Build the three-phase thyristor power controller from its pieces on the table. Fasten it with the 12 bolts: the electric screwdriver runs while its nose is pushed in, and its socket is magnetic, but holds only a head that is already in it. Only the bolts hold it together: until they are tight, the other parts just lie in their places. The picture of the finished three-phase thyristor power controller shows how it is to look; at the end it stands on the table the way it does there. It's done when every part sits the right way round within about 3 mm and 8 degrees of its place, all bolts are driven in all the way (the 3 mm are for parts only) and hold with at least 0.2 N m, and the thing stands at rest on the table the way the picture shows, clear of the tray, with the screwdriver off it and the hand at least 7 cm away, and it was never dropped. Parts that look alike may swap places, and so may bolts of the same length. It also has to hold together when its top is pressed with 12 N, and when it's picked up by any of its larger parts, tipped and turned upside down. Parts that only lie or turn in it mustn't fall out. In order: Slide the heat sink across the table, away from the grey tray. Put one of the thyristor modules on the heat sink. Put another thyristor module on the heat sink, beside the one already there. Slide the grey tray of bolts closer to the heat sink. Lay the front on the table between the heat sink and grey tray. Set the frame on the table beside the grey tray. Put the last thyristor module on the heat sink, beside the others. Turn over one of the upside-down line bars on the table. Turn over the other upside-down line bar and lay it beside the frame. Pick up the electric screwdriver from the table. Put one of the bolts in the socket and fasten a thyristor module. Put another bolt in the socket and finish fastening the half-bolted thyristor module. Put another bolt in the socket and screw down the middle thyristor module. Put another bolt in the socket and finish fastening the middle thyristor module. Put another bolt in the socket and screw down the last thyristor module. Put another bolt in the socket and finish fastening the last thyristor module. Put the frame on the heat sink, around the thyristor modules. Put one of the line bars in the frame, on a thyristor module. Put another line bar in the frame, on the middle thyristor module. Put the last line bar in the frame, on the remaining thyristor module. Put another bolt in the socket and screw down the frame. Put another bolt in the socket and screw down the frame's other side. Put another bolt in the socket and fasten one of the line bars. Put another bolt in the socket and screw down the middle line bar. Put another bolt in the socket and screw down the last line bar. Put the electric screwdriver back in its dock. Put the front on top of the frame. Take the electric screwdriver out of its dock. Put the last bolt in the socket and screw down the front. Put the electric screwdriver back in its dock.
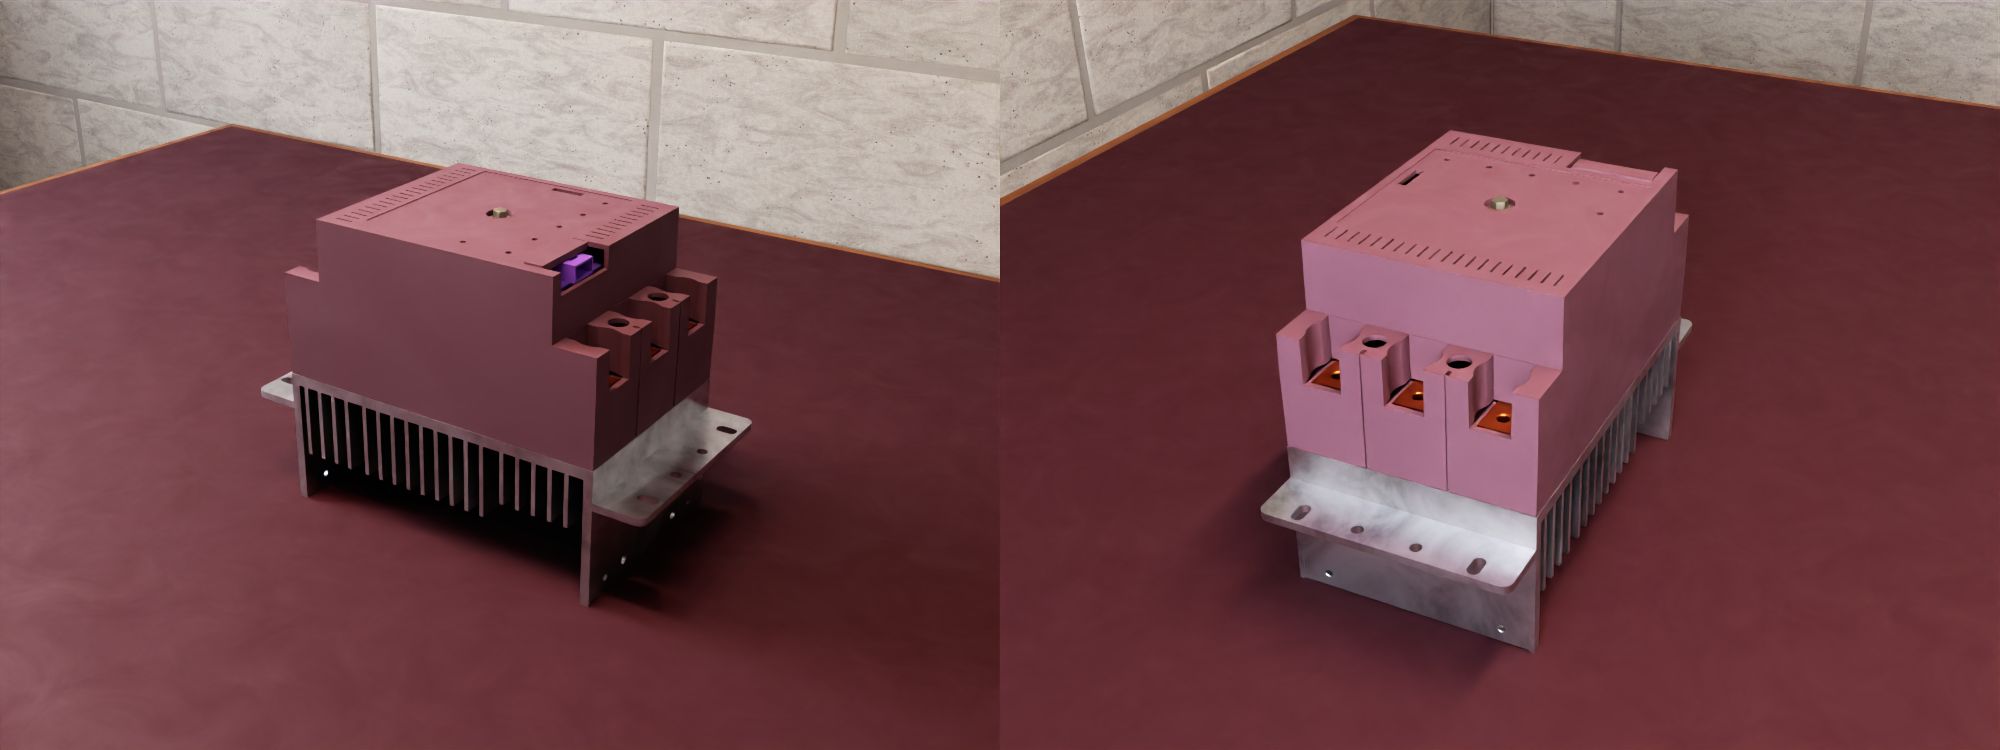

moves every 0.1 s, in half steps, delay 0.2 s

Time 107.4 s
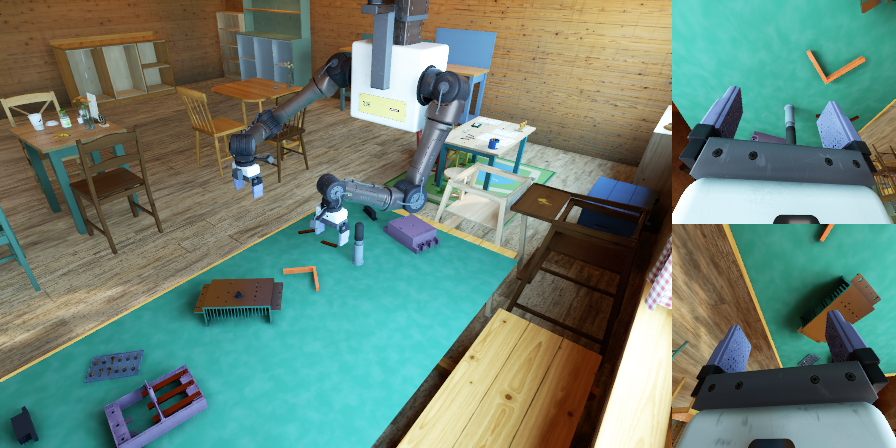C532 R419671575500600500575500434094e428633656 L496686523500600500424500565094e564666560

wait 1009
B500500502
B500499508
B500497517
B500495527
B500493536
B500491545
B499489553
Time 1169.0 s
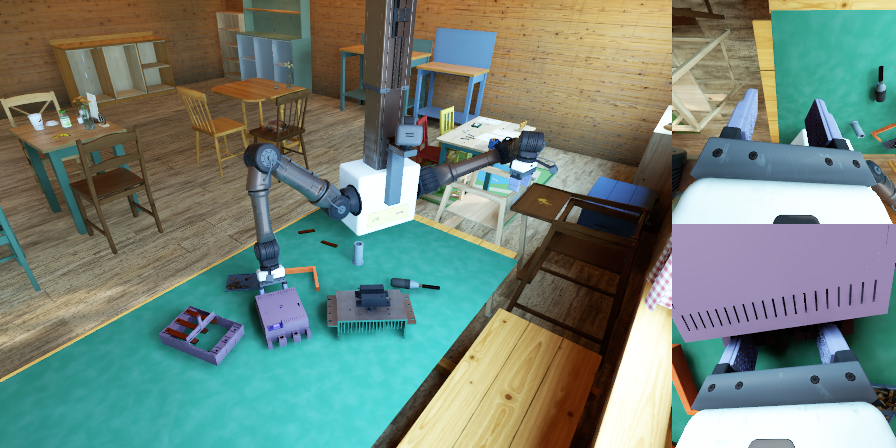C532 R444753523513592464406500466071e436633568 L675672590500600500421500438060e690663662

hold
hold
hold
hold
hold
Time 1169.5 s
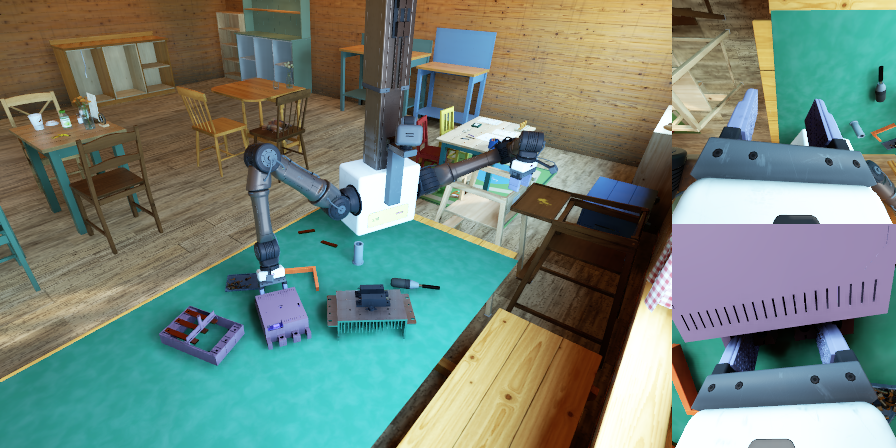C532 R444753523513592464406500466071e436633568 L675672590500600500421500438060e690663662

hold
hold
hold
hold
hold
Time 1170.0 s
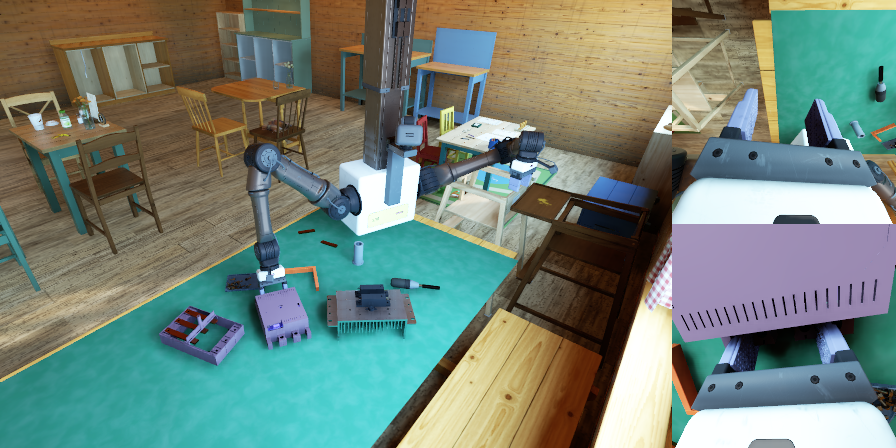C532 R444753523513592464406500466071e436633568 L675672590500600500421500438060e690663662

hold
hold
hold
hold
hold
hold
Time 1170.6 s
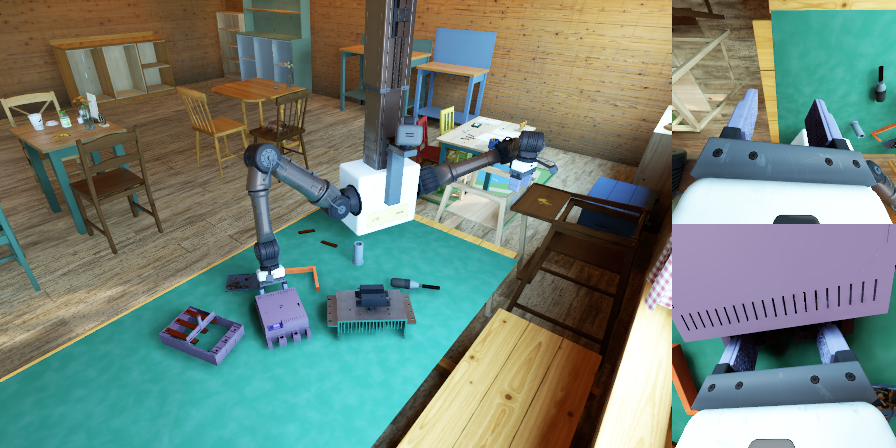C532 R444753523513592464406500465071e436633568 L675672590500600500421500438060e690663662

hold
R499518502506500502490
R500510503
R500502503507500504514
R502498501506500502511
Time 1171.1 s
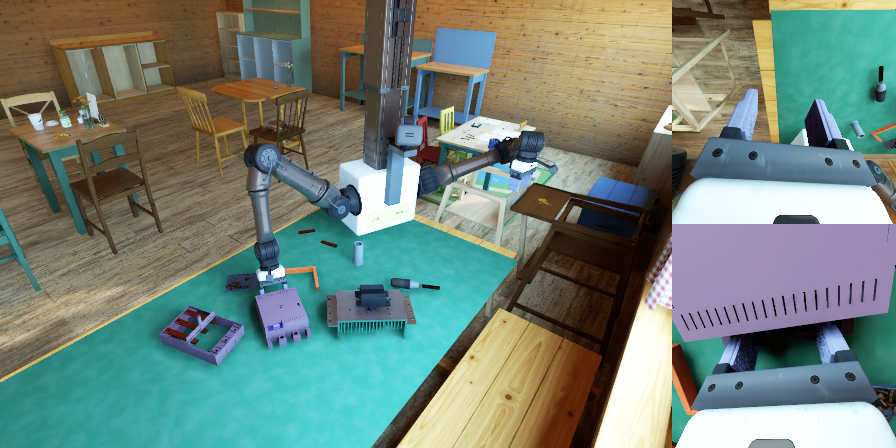C532 R444753523513592464406500466071e436633568 L675672590500600500421500438060e690663662

hold
hold
R498500499
R499492502
R497478510
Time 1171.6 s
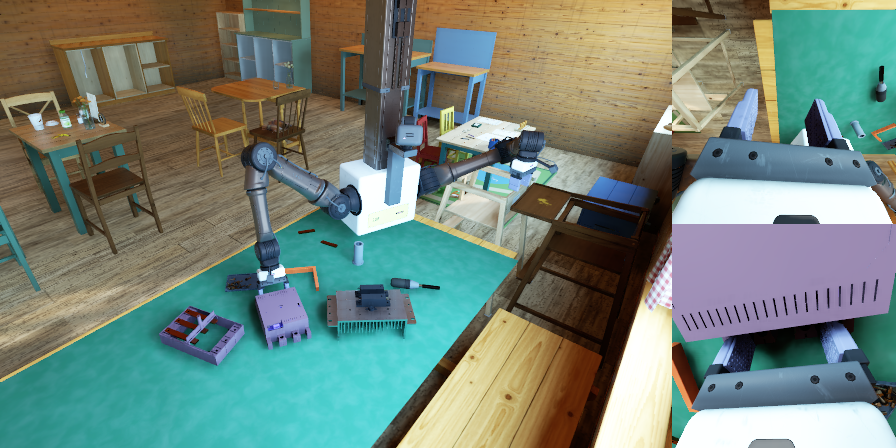C532 R444752523512593466406500466082e432636573 L675671591500600500421500438060e690663662

R494466516
R492462516
R492454516
R493444521
R492444522
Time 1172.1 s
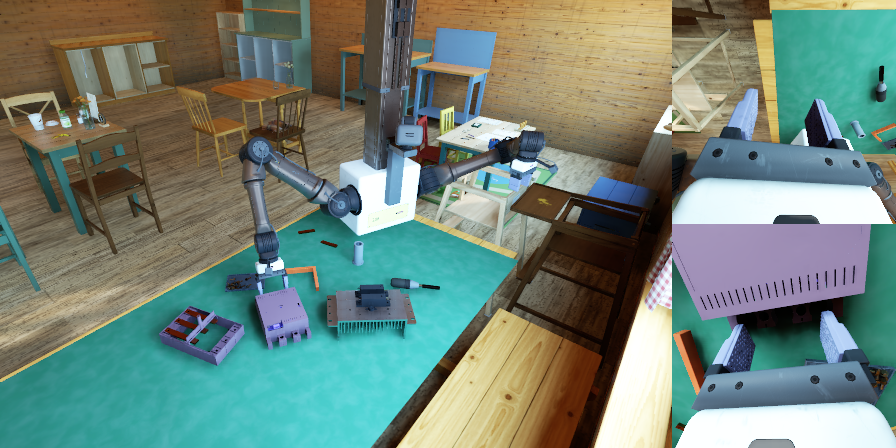C532 R443745526512593466406500466082e427637588 L675672591500600500421500438060e690663662

R493456518
R495472509
hold
hold
hold
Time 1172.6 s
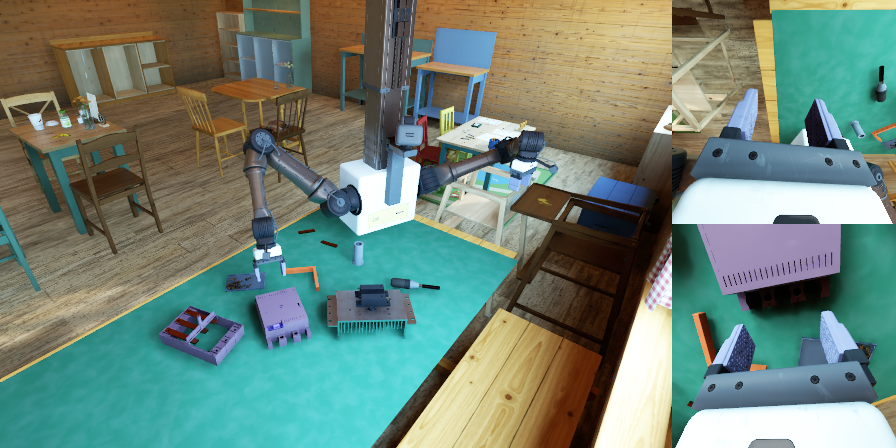C532 R441734530512593466406500466082e426637606 L675672591500600500421500438060e690663662

hold
hold
hold
R500500500
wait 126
R500500500500500500460
R496494483493502499460
R489486460483504496460
R484476432470506493500
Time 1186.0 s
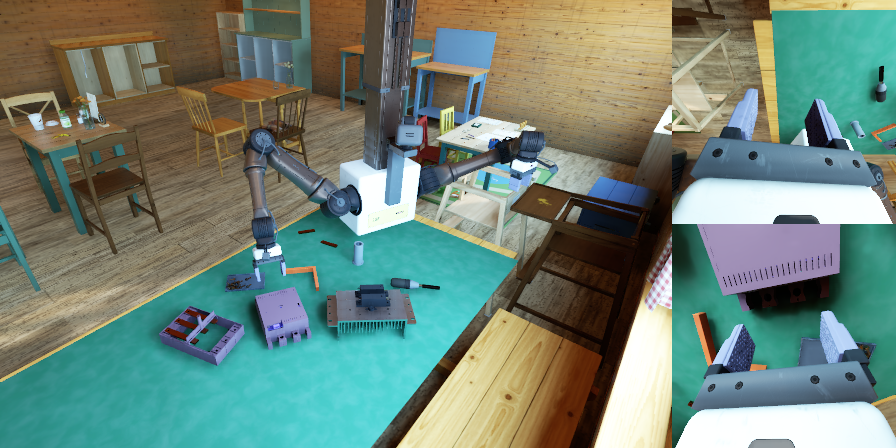C532 R441734530512593466406500466082e426637607 L675672591500600500421500438060e690663662

R480464411458506491500
R487448406445506488500
R500432412435506488500
R507418425431506487467
R508406434429504488500
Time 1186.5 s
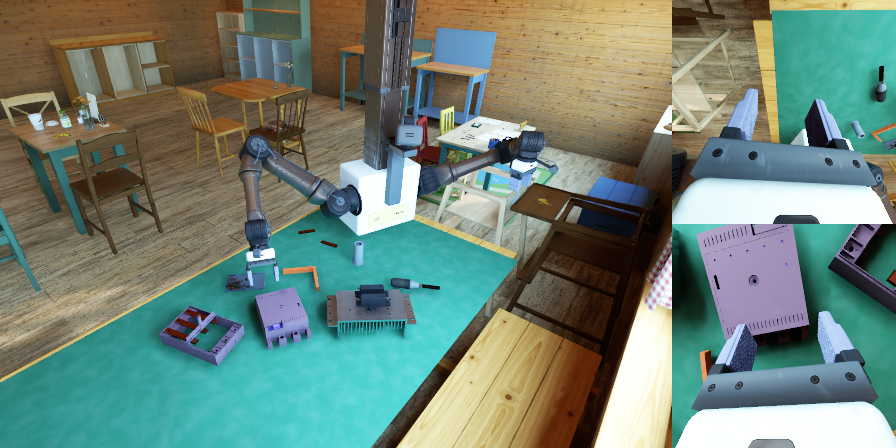C532 R437726512516578440404497471073e421644607 L675672590500600500421500438060e690663662

R503396446429504488500e508488494
R502390457428506487500
R495390472429508485500
R483394486432510482500
R462408487441516477500
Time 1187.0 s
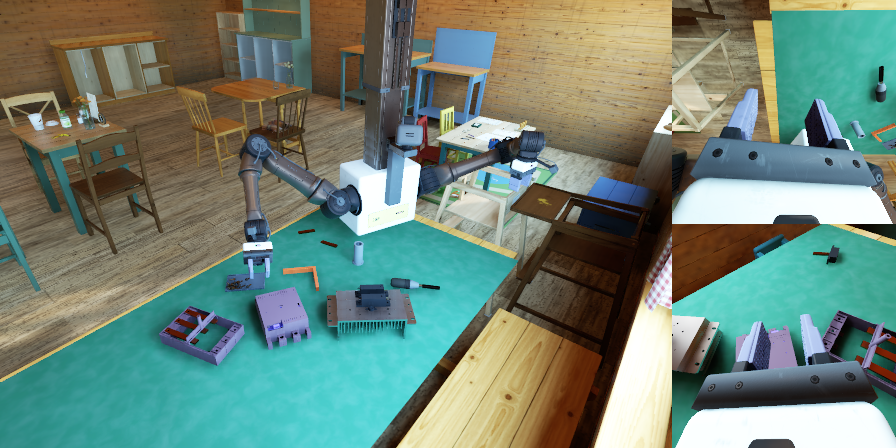C532 R439701495519525405403492479040e422642606 L675672590500600500421500438060e690663662

R440432479457522470500
R418448471468528463500
R405460471473532457500
R394468474474536453500
R387474479474538450500e484530469
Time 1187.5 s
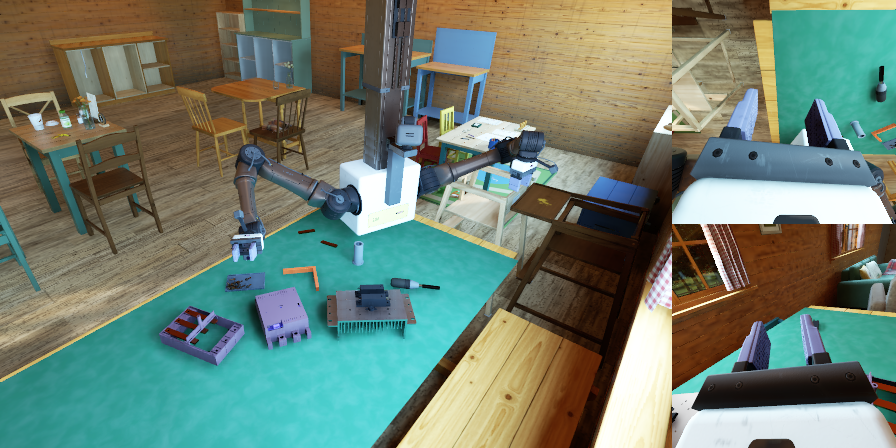C532 R427680490501478402400509497040e415654608 L675672591500600500421500438060e690663662

R385480482472538449500
R387488486471538447500
R391496493472538446500
R395506498472538446500
R401516504474538447500
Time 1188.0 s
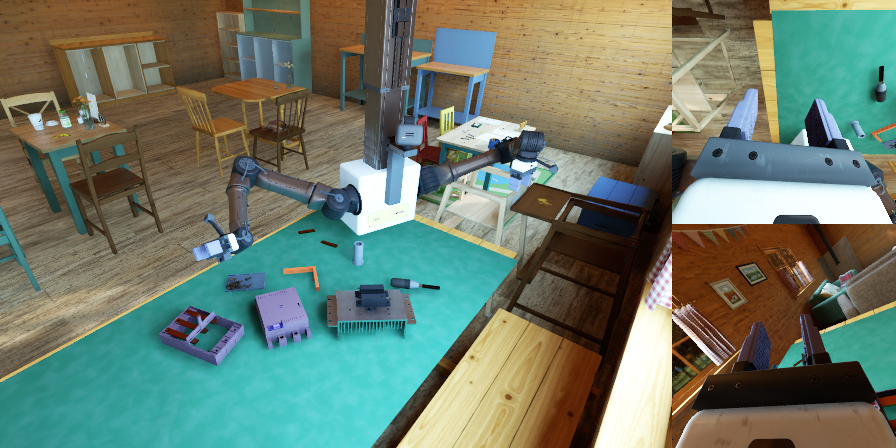C532 R398673484458465417418553519040e411663600 L675672591500600500421500438060e690662662

R406524507475538446500
R415532512476538444500
R422544513475538443500
R434554513476538444500
R447560513479538444500
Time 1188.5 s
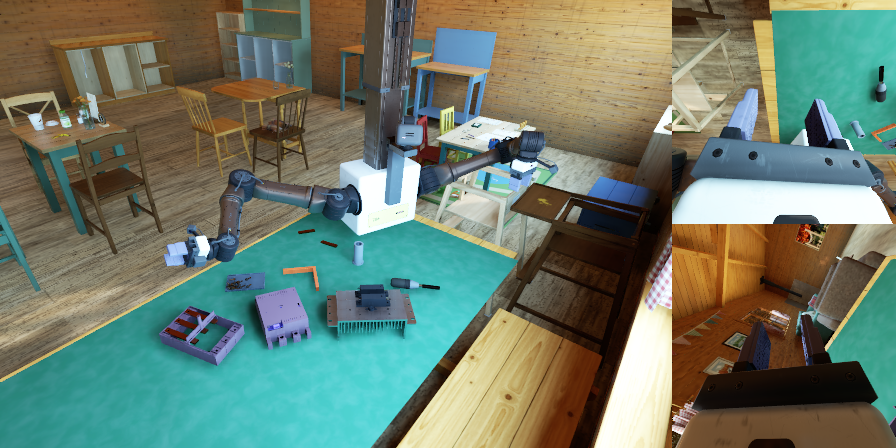C532 R372678485419479445461589523040e408673591 L675672591500600500421500438060e690662662

R460566514480536442500
R470570511480536439500
R482574509483536439500
R495576503486534439500
R510576498486532439500
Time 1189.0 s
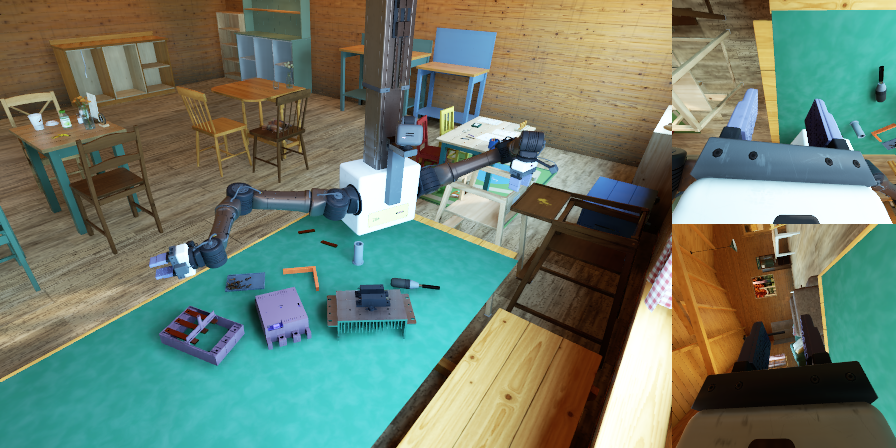C532 R359692488405513473511599510040e408682581 L675672591500600500421500438060e690662662

R524576494487530437500
R536572491488530436500
R547566487488528436500
R558558480491526435500
R569554477492522434500
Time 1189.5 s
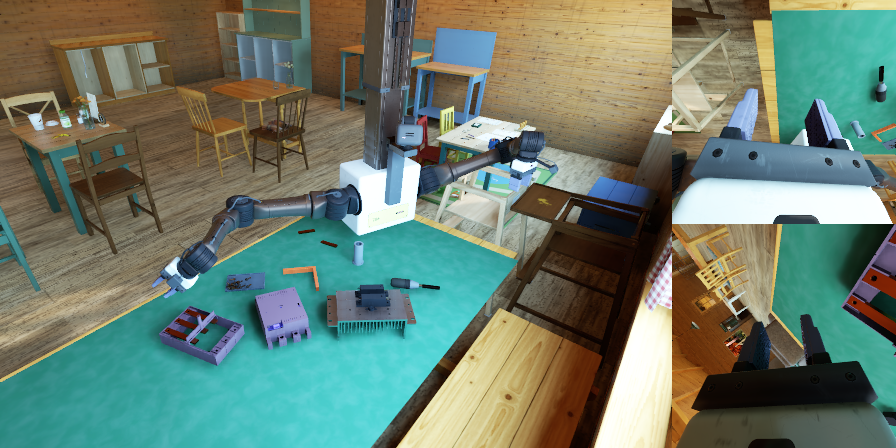C532 R362714488425567496566573484040e410689570 L675672591500600500421500438060e690662662

R578546471494520432500
R585536469494518432500
R580524470496514439500
R564514476496510452500
R538506485497506472500
